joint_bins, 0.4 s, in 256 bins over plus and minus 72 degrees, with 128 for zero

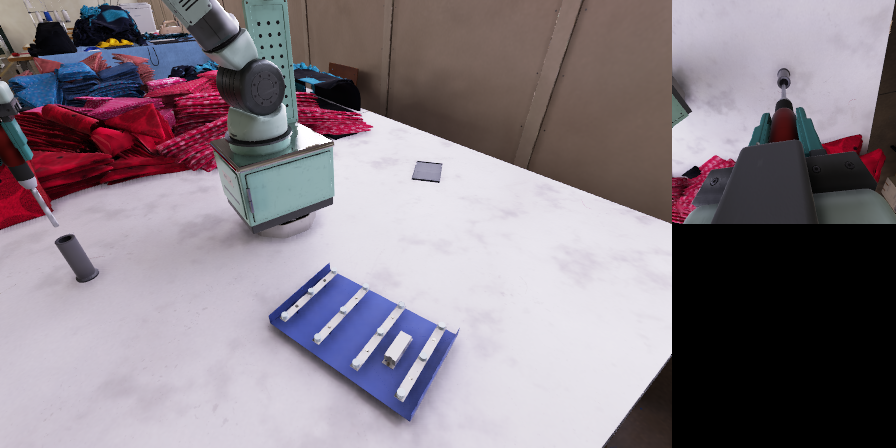R joints 79 26 -24 101 13 56 -105, -59 -498 315, 0 0 -100, -5 -100 0, 35. Camera 772 -308 553, -69 44 -58, 56 83 -3

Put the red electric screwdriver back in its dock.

132 140 133 135 134 109 122 66
